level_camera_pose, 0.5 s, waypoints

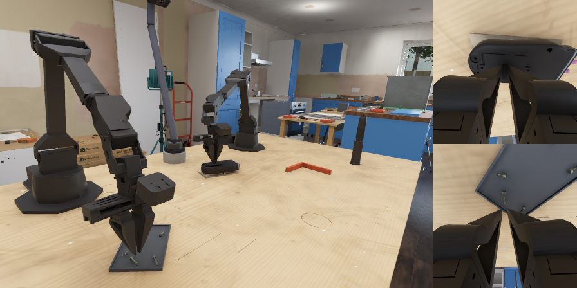R -134 296 402, 15 98 -14, 65 0 76, 8. L 4 283 929, 11 98 -14, 88 -3 48, 7. Camera 337, 1 23 97, 100 -4 0
R467574351515598486565500576008 L501571482511598486588497548007

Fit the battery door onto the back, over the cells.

R467574351516598486565500576008 L500571482511598486588497548003
